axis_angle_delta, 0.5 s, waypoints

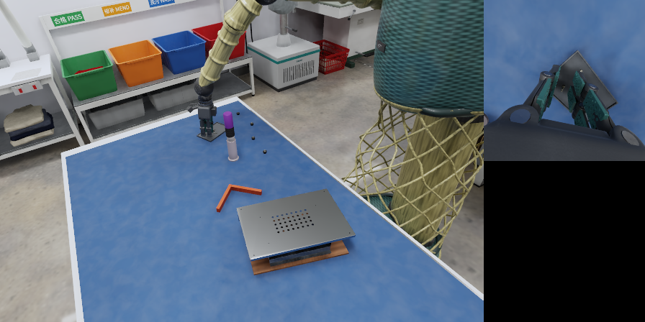R 865 -243 37, 10 -2 -99, -20 -98 0, 26. Base. Camera 724 1043 831, -1 -79 -61, -99 8 -9

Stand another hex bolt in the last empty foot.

position: 0.2 0.0 0.0; rotation: -0.04 -0.29 -0.96 3.3
base: 0.0 0.0 0.0
